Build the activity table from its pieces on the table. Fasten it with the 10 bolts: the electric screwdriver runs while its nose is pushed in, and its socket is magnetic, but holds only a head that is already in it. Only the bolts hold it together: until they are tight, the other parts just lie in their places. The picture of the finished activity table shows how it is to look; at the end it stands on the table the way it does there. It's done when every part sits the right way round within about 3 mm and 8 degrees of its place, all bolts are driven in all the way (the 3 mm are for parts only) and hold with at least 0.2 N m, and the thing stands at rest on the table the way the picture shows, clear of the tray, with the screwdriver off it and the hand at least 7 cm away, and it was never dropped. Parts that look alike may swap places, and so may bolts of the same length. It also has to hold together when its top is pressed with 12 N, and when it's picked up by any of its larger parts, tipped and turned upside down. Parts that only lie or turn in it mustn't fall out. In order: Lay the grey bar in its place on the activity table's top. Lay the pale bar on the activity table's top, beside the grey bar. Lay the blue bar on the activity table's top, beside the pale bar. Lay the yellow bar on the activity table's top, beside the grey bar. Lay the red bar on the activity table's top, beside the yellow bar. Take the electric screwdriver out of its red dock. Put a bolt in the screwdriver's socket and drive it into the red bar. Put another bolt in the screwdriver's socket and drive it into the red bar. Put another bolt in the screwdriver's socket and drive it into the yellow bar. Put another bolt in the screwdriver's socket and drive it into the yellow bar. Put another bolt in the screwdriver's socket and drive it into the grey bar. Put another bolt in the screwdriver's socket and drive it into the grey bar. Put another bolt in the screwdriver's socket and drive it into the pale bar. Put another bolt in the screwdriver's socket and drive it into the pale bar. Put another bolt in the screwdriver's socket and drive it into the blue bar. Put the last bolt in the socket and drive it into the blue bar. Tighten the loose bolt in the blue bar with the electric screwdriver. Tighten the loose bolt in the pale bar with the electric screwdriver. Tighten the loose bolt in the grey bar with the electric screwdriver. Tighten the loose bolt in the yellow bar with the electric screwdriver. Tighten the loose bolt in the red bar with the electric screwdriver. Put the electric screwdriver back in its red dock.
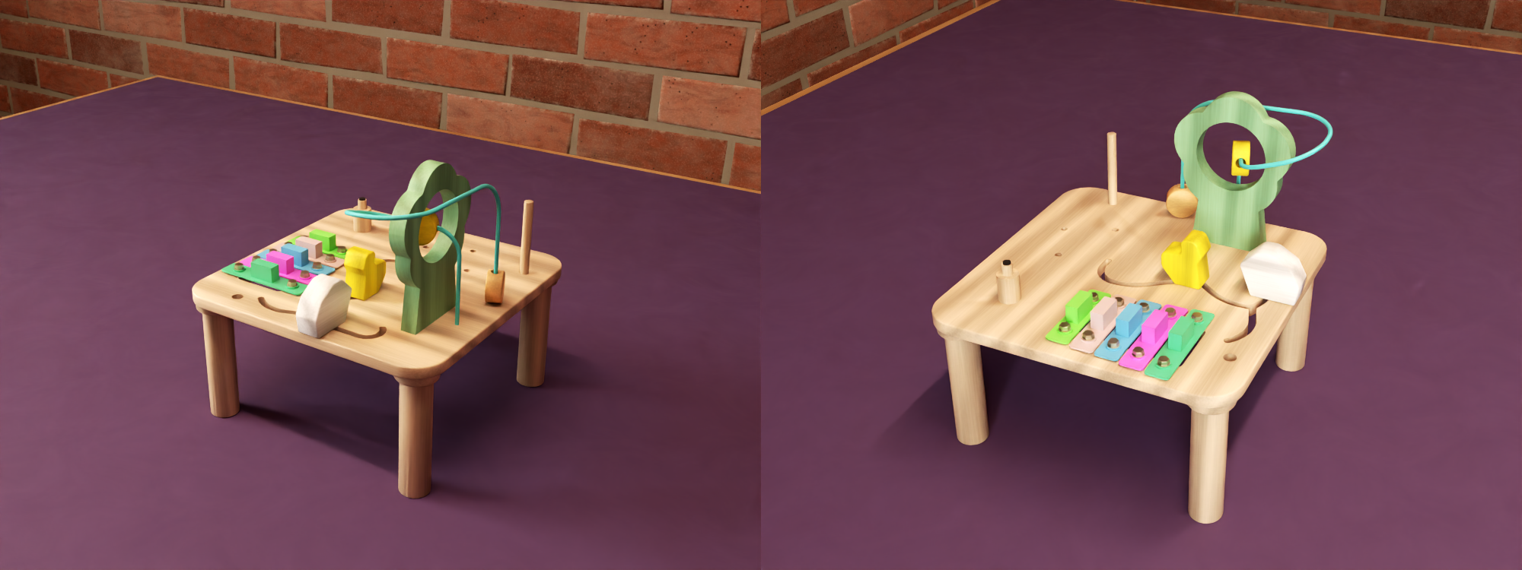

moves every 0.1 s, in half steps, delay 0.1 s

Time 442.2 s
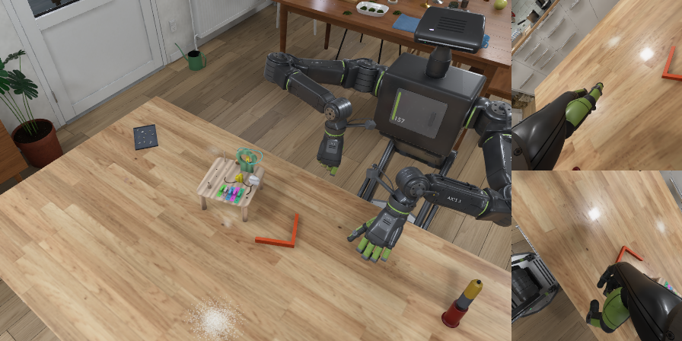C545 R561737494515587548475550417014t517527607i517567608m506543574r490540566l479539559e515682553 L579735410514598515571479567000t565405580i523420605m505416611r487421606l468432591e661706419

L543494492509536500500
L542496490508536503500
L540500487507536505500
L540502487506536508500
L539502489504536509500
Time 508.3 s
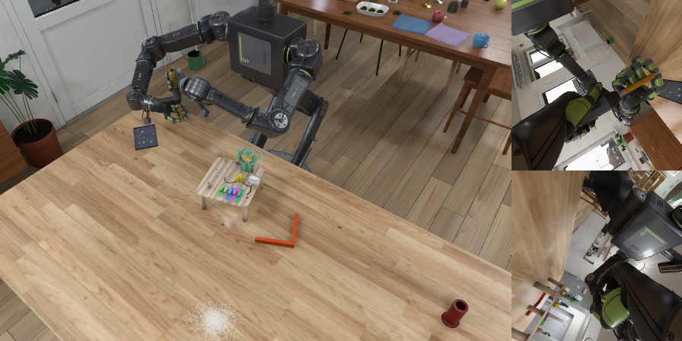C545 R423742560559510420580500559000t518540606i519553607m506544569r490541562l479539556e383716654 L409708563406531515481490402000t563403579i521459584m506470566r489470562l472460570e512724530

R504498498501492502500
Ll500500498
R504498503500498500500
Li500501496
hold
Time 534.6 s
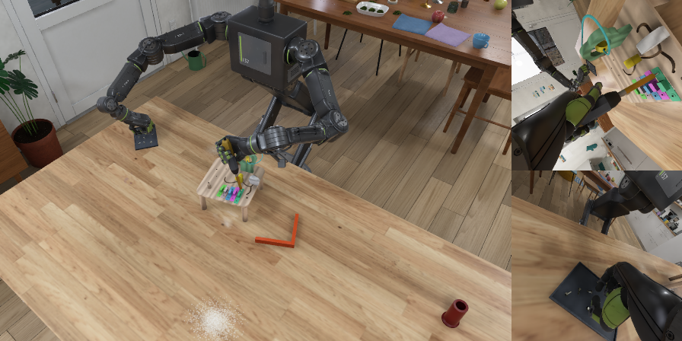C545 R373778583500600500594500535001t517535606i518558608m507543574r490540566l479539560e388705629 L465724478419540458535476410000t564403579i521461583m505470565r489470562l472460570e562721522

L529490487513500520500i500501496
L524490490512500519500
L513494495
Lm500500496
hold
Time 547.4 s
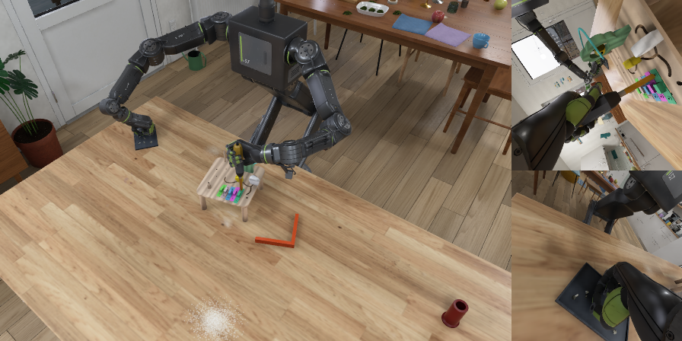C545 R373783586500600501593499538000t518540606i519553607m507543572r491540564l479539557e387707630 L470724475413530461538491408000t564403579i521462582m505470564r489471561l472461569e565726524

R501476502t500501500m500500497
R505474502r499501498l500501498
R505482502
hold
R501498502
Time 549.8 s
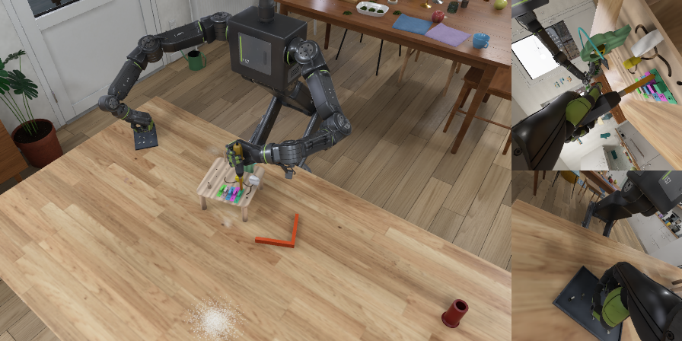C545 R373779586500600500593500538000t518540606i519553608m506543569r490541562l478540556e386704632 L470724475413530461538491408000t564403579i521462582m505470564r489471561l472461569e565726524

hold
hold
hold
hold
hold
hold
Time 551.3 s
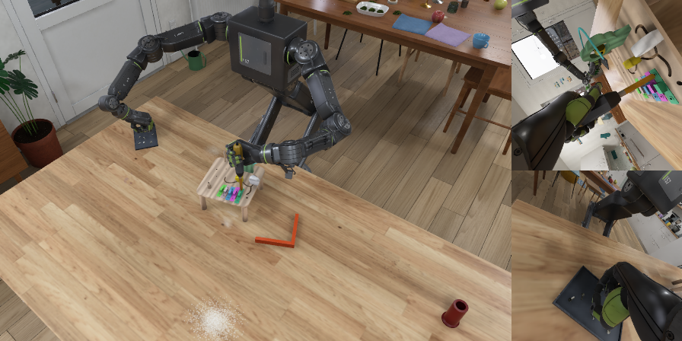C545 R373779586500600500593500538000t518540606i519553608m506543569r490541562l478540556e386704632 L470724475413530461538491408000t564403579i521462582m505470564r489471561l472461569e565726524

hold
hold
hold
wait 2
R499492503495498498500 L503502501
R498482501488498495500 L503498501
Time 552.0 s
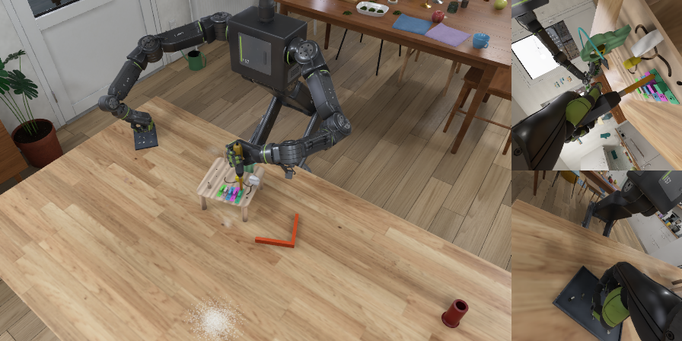C545 R373779586500600500593500538000t518540606i519553608m506543569r490541562l478540556e386704632 L470724475413530461538491408000t564403579i521462582m505470564r489471561l472461569e565726524

R498472501480498492500 L492498506495500491500
R503468501474496489500 L473504514490500476500
R511468499469494487500 L464508518487500466500
R521472494468494485500 L463510519486500464500e468464481
R529474490468494485500e490492539 L463512516486500464500
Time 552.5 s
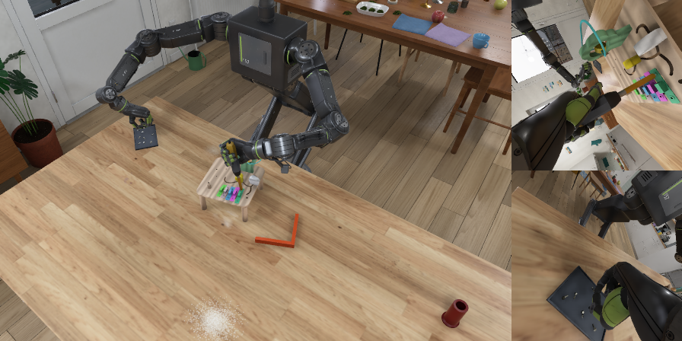C545 R374772585509598481591500541000t518540606i519553608m506543569r490541562l478540556e383702641 L465725477418541460535480409000t564403579i521462582m505470564r489471561l472461569e562722522

R534472487468494485500 L466514513486500464500
R534472487467494483500 L478504509492500475500
R533474490467494483500 L494486505
R532474493469494484500 L501466506500502500500
R532470493469494482500 L501448511500506504500
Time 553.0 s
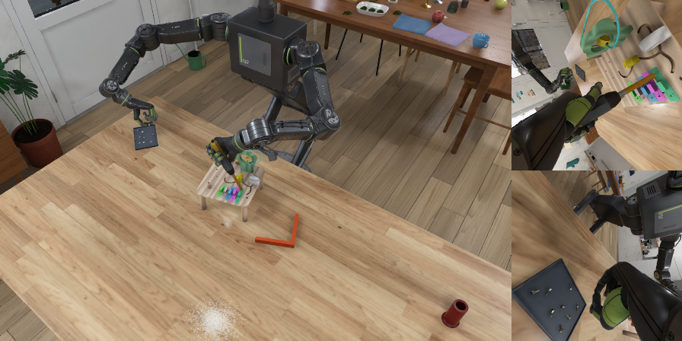C545 R383765580524586454589500546000t518540606i519553608m506543569r490541562l478540556e381701652 L458728479430555455529465411000t564403578i521462582m505470564r489471561l472461569e554716519

R533468490469494482500 L494432523503510505500
R532472488469496482500 L488424538505512509500
R533472485468496481500 L472432559505514511500e483482497
R534474487470494481500 L458456575505516511500
R533474485469494482500 L451472585505516511500
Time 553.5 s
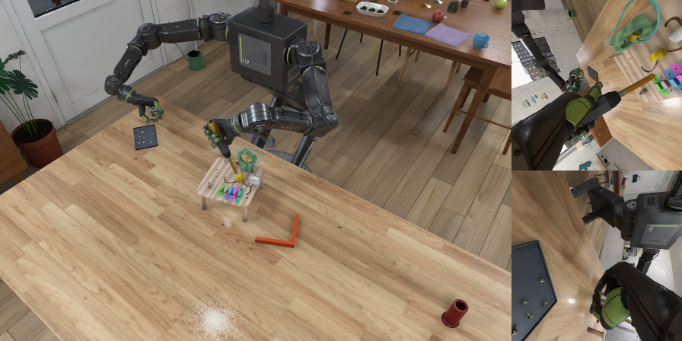C545 R392757576539564433587500550000t518540606i519553608m506543569r490541562l478540556e380704659 L455712488422551463523469408000t564403578i521462582m505470564r489471561l472461569e551711518

R531476486469494482500 L452486587506514508500
R532474488470494481500 L452486587506514508500
R533476490469494480500 L451490585506514508500
R532476488469494480500 L452492587507514510500e469514505
R531476486469494480500 L451492590507514510500
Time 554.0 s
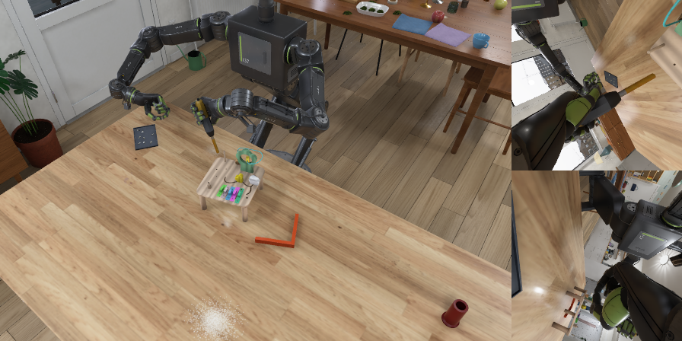C545 R401749572551535422584500555000t518540606i519553608m506543569r490541562l478540556e381709661 L440707511414546477513475404000t564403578i521462582m505470564r489471561l472461569e543715519

R532474484471494479500 L452492592506514508500
R532472484471494479500 L452492592506514508500
R534474483472494481500 L452494587508514507500
R536478482475496481500 L452494583508514507500
R535482476482496487500 L450494579507514510500e449510515
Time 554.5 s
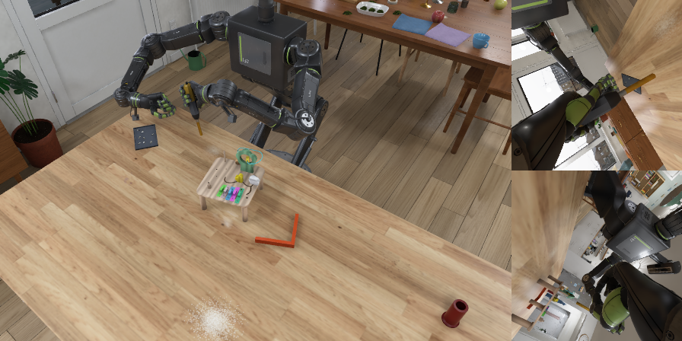C545 R409742567559503420580500559000t518540606i519553608m506543569r490541562l478540556e383716658 L426706536409539491502482402000t564403578i521462582m505470564r489471561l472461569e532719521

R530488471491498496500 L451496581507514510500
R520494478 L450496582508512507500i500501496
L450494579507512505500
R503498501 L463504559507512505500
L481516534505508504500
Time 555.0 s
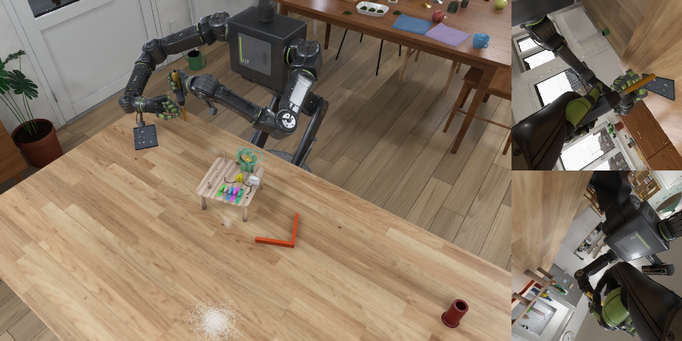C545 R415739562561492421579500561000t518540606i519553608m506543569r490541562l478540556e384719653 L412705558406533505491489401000t564403578i521462582m505470564r489471560l472461569e517722527

L497516513504504503500
L505504504
hold
hold
hold
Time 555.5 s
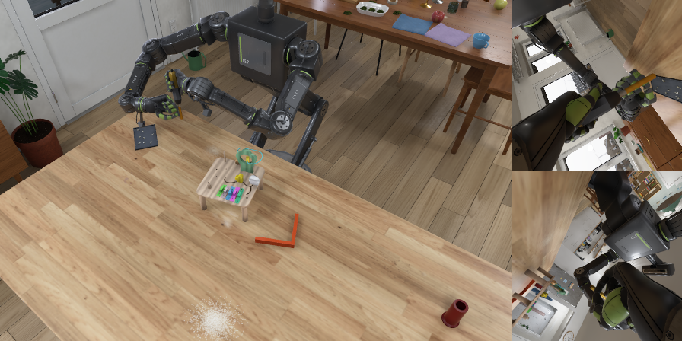C545 R415739562560493421580500561000t518540606i519553608m506543569r490541562l478540556e384719654 L409708562405530509488491401000t564403578i521462582m505470564r489471560l472461569e514725530

hold
hold
hold
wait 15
R506502499504504503500 L502496499500494500500
R513506498507508505500 L502496495500486500500
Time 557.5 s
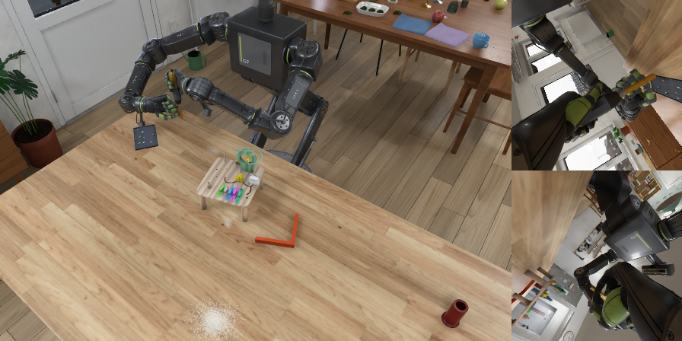C545 R415739562560493420580500560000t518540606i519553608m506543569r490541562l478540556e384719654 L409708562405530509488491401000t564403578i521462582m505470564r489471560l472461569e514725529

R518512500513510507500 L505500493497478499500
R521518498516514510500e495484521 L507500492497472499500
R521516498516514510500 L507498492500474500500
R521512498513510509500 L506498495500480500500
R523508497509506504500 L505498497500490500500e508494494
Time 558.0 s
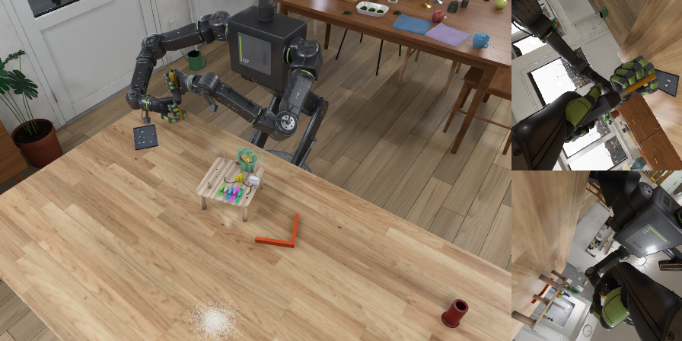C545 R419743561552506415585499552000t518540606i519553608m506543569r490541562l478540556e383716659 L409708560405530490507490401000t564403578i521462582m505470564r489471560l472461569e519725528

R525500496
R517498498
L503496501
hold
hold
hold
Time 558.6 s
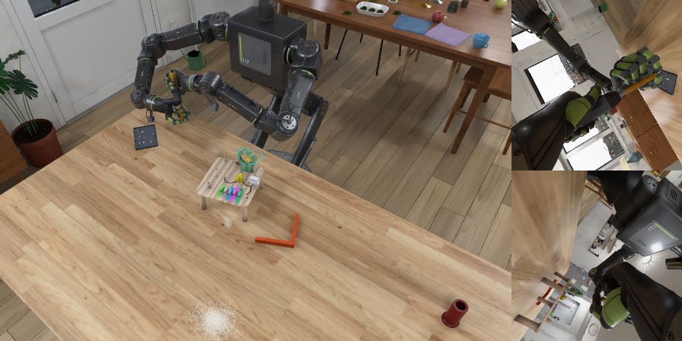C545 R422745560550510414587499550000t518540606i519553608m506543569r490541562l478540556e383716659 L409709559406530486512490401000t564403578i521462582m505470564r489471560l472461569e520724527

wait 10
R504496498
R504494495498498501500
R505492497
R504492500
R504492500
hold
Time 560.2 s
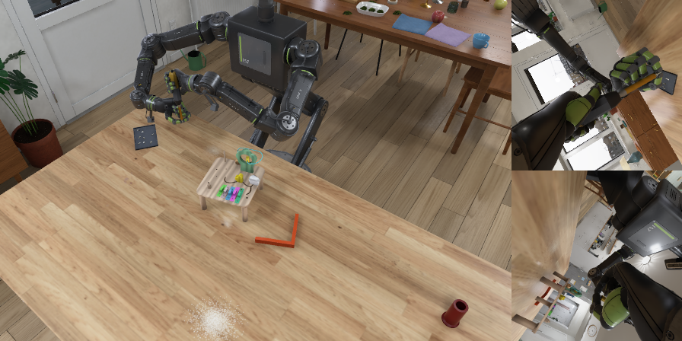C545 R423744560550510414586499551000t518540606i519553608m506543569r490541562l478540556e383716659 L409709559406530486512490401000t564403578i521462582m505470564r489471560l472461569e520724527

R503494501
R503494501
hold
hold
hold
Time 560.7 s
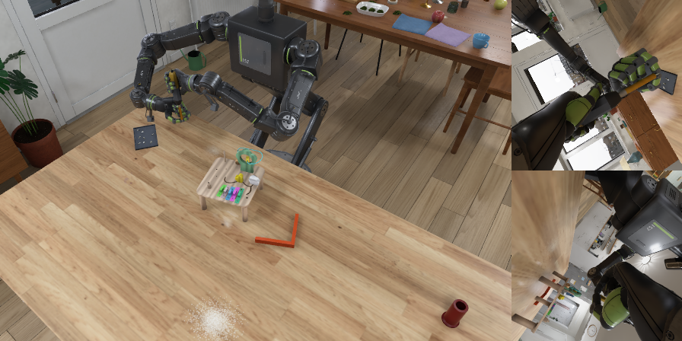C545 R423743560550510414586499551000t518540606i519553608m506543569r490541562l478540556e382716659 L409709559406530486512490401000t564404579i521462582m505470564r489471560l472461569e520724527

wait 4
R503496501501498502500
R503496501501494502500
R502498499500488500500
R502498499500496500500
R503498501500508500500
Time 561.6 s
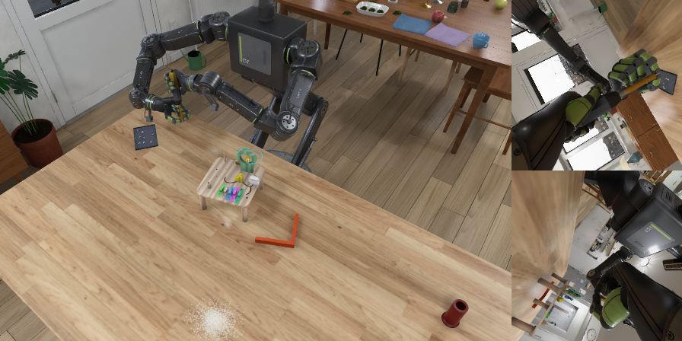C545 R423743560554510417584500554000t518540606i519553608m506543569r490541562l478540556e383715657 L409709559406530486512490401000t564404579i521462582m505470564r489471560l472461569e520724527

R504498503500514500500 L504496503502498499500
R504498503500516500500 L504496503
R503498501500506500500
R502498499500492500500
R504498498500488500500 Lm500500496
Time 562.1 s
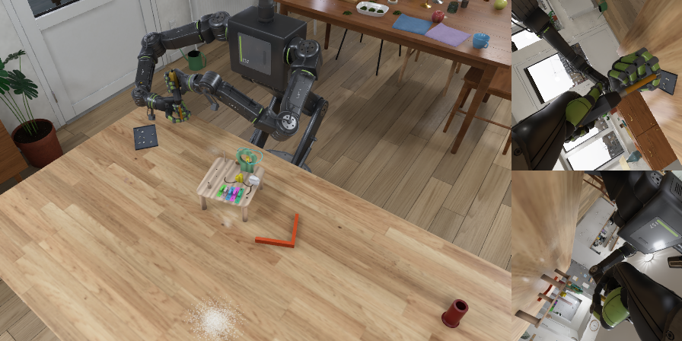C545 R423743560547510412588499547000t518540606i519553608m506543569r490541562l478540556e382716661 L409709559406530485512490401000t564404579i521462582m505470564r489471560l472461569e520724527

hold
R503496501500496500500
R503496501 Ll500500498
hold
hold
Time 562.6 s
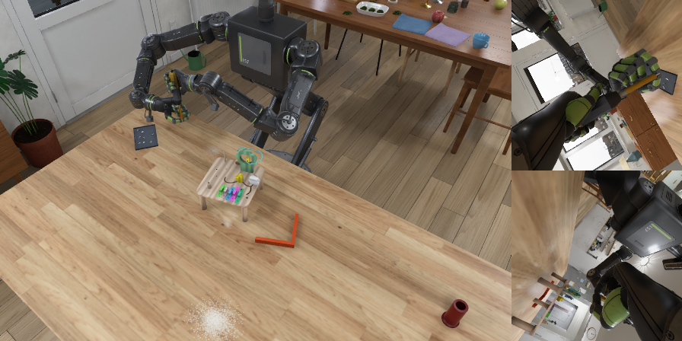C545 R423743560552510415585499553000t518540606i519553608m506543569r490541562l478540556e383716658 L409709559406530485512491401000t564404579i521462581m505471563r489471560l472461569e520724527

Li500501496
hold
hold
hold
Lr499499497l500500498
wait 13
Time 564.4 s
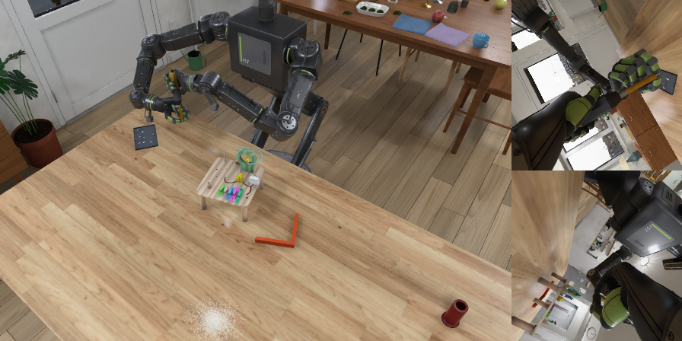C545 R423743560552510415585499553000t518540606i519553608m506543569r490541562l478540556e383716658 L409709559406530485512491401000t564404579i521463581m505471563r489471560l472461569e520724527

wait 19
Ri500499500
Rt500499500i500501500
Rt500497500i500503500
Rt500495500i499505500
Ri499505500
Ri499504500m500500502r500500502l500500502
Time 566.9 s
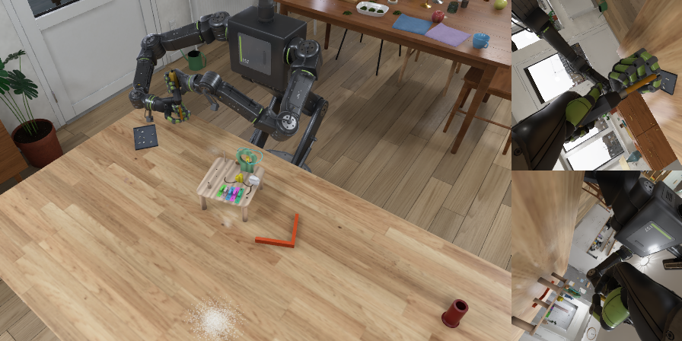C545 R423743559552510415585499553000t518537606i519556608m506543569r490541562l478540556e383716658 L409709559406530485512491401000t564404579i521463581m505471563r489471560l472461569e520724527

hold
R503498501t500499500m500500502r500500502l501499502
R502500504m500500502r500500502l500500502
R499502507m500500502r500500502l500500502
R497504513m500500502r500500502l500500501
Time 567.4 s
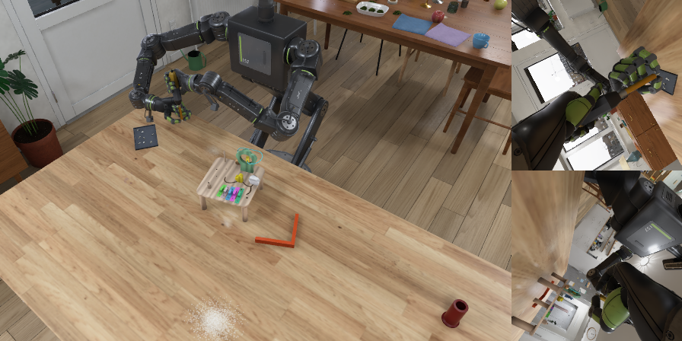C545 R423743560552510415585499553002t517535606i518560608m506543572r490540564l479539558e383716658 L409709559406530485513491401000t564404579i521463581m505471563r489471560l472461569e520724527

R495506516m500500502 L504496500
R490508521 L511498486498500496500
R486510525t500501500i500499500 L519500468497498495500
R484508522501496506500t500502499i500498499m500501499r500500499 L526500446498496492500
R485508514502492513500m500501498r500500498l501500498 L530504431496494488500
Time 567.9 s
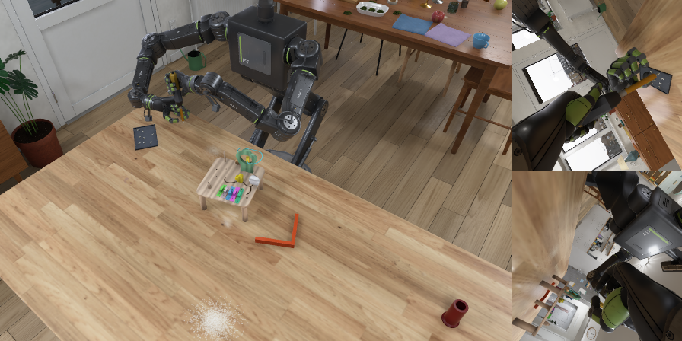C545 R420745564552510415585499552002t518534606i518560608m506543574r490540566l478539559e383716662 L411709556406531484513489401000t564404579i521463581m505471563r489471560l472462569e522724526

R479510508505486518500m500500497r500500497 L536506421495492487500
R476512510507480523500l501501498 L540510419495492487500
R471512513506478526500m500500498r500501498 L541510417497492486500
R466516517507478528500t500499501i500500501m500500502r500500502l500500502 L541506418497494486500
R467516519507478528500r500500502l500500502 L540504419498494487500
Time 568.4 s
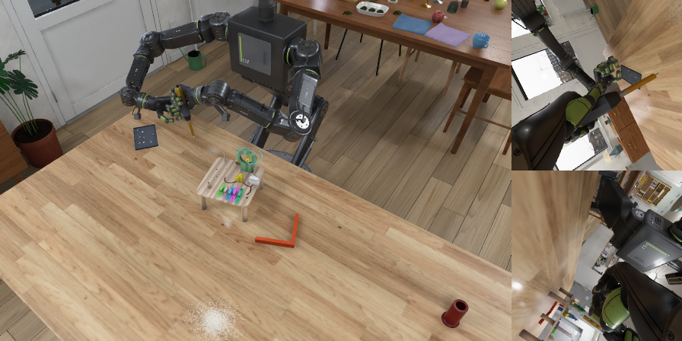C545 R413749568561523424576511564000t518536605i518558607m506543571r490541563l479540557e382713657 L420712535412541477518484403000t564404579i521463581m505471563r489471560l472462569e531721522

R467512519508478529500r500500502e498472470 L539504417500492487500
R468512516508478529500m500500502r500500501l500500501 L543508413500492487500
R469514514510478529500 L544510415500492487500
R469516514510478529500 L544512410502492486500e516478492
R471514513510478529500 L540508410504492487500r500499497
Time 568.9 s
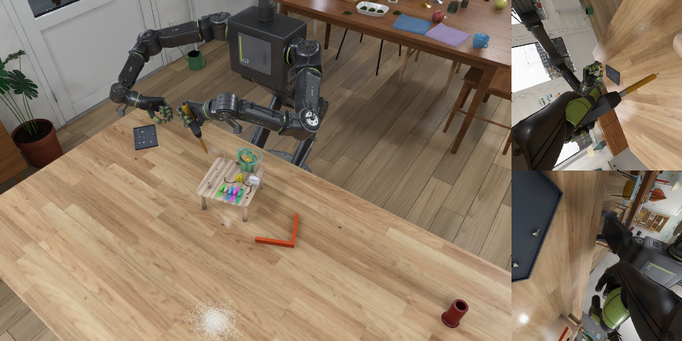C545 R404755573566545440556523579001t518535606i518559608m506543574r490540566l479539559e382707650 L431715511419551472522482404000t564404579i521463581m505471563r489471560l472462569e537717520

R470516515510478529500 L539506408506492490500
R468516516508478529500 L541502409507492492500
R471516517508480529500 L546504409507492496500
R471516517511480530500 L550504409509490500500
R470516515511480530500 L553504415508490503500
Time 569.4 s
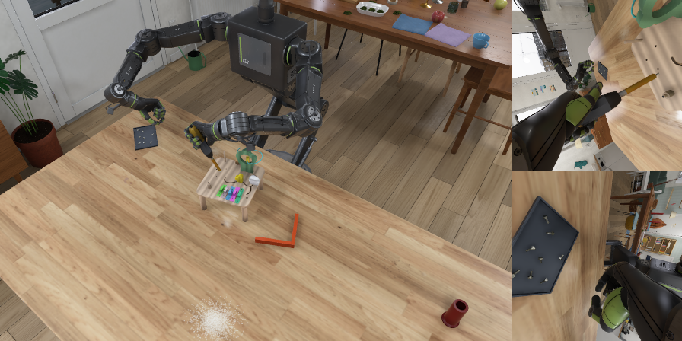C545 R395761578562566458532527591001t518535606i518559608m506543574r490540566l479539559e382703643 L442718486424558470527486405000t564404579i521463581m505471563r489471560l472462569e538711518

R467516515511482530500 L554498416506492504500
R467516515510482529500 L551500424505494506500
R470516515511480530500 L548500431504494507500r500499497
R472514516511482530500 L536514452503494505500l500500498
R473514518509482531500 L524526477503494505500
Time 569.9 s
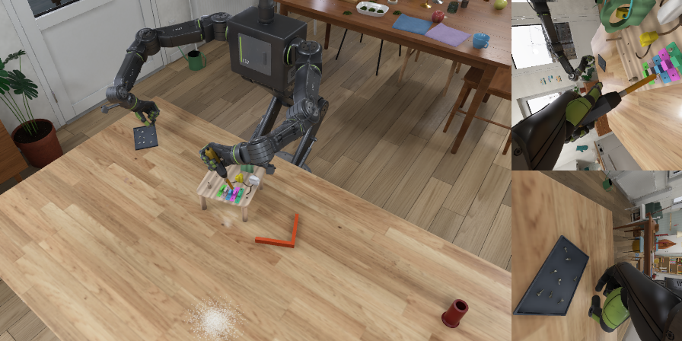C545 R385766582547585476508523597001t518535606i518559608m506543574r490540566l479539559e383699639 L456719464423556469533494406000t564404579i521463581m505471563r489471560l472462569e534703518

R472516519509484531500e504486487 L512524494i500501496
R472516516512484532500
R471518515511484530500
R472522519511484530500 Lr500499497
R476518514509486531500
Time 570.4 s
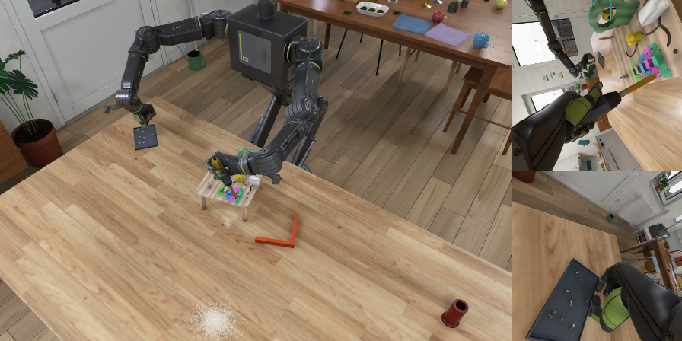C545 R377772587524597491487513598001t518535606i518559608m506543574r490540566l479539559e384696636 L459724460422554468536496407000t564404579i521463581m505471563r489471560l472462569e534703518

R486522512508486529500
R495522507507490523500
R501518502506494517500
R503510501503496510500 L502496504
hold
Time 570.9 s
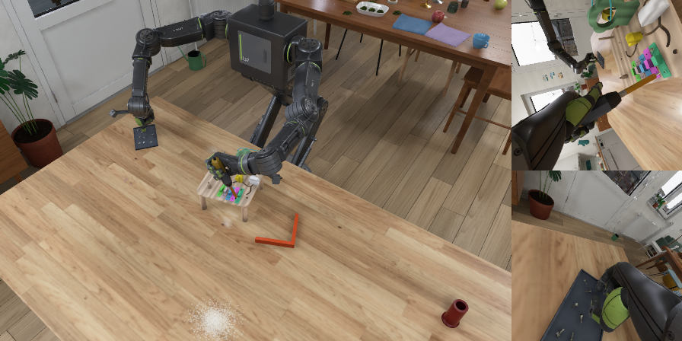C545 R372778589501600500475501597001t518535606i518559608m506543574r490540566l479539559e386697632 L459724460422554467536496407000t564404579i521463581m505471563r489471559l472462569e534703518

hold
hold
hold
hold
hold
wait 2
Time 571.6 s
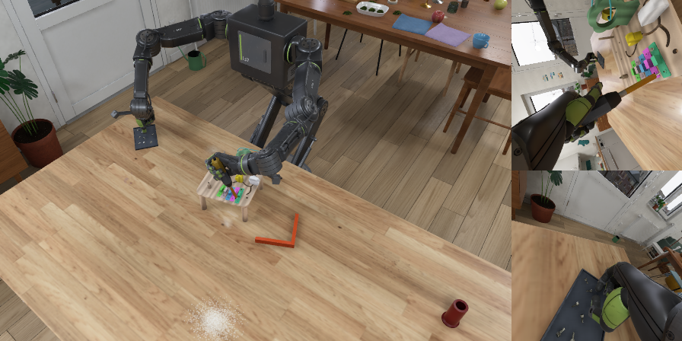C545 R372779590500600500474500597001t518535606i518559608m506543574r490540566l479539559e386698632 L459724460422554467536496407000t564404579i521463581m505471563r489471559l472462569e534703518

hold
hold
hold
hold
hold
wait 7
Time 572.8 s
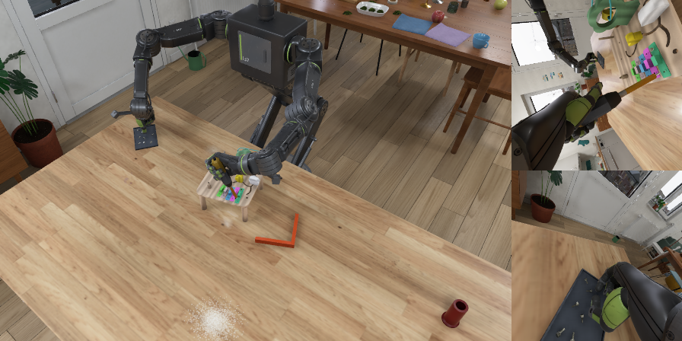C545 R372779590500600500474500597001t518535606i518559608m506543574r490540566l479539559e386698632 L459724460422554467536496407000t564404579i521463581m505471563r489471559l472462569e534703518

hold
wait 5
L503498505
L503504505
L503508505
L503508505
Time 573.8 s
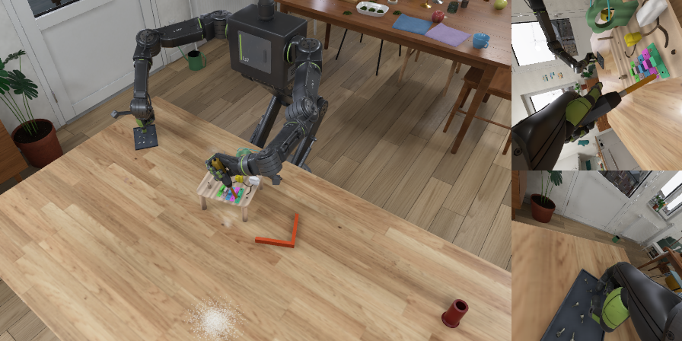C545 R372779590500600500474500597001t518535606i518559608m506543574r490540566l479539559e386698632 L459725460422554468536496407000t564404579i521463581m505471563r489471559l472462569e534703518

L502506504
L502504504
L500502504501500497500
hold
L499496503
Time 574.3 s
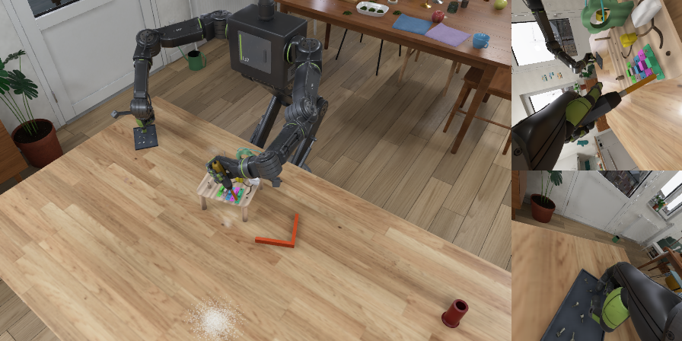C545 R372779590500600500474500597001t518535606i518559608m506543574r490540566l479539559e386698632 L459727460423554468536496407000t564404579i521463581m505471563r489471559l472462569e533704518

hold
hold
L500496504
hold
L500496504
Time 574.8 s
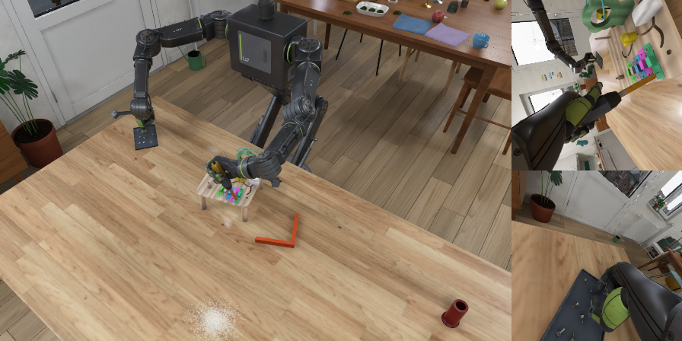C545 R372779590500600500474500597001t518535606i518559608m506543574r490540566l479539559e386698632 L458727459423555468536496407000t564404579i521463581m505471563r489471559l472462569e532703518

hold
L501498506
hold
L501498506498500501500
L502496508497500504500
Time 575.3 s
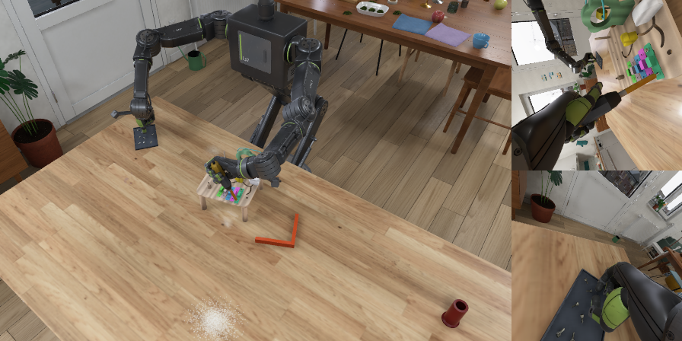C545 R372779590500600500474500597001t518535606i518559608m506543574r490540566l479539559e386698632 L458727459423555468536496407000t564404579i521463581m505471563r489471559l472462569e532703518

L508492512494500510500i501501496
L517488516490500516500
L527486518489500522500
L530484519487502522500
L530486519487502522500r499499497
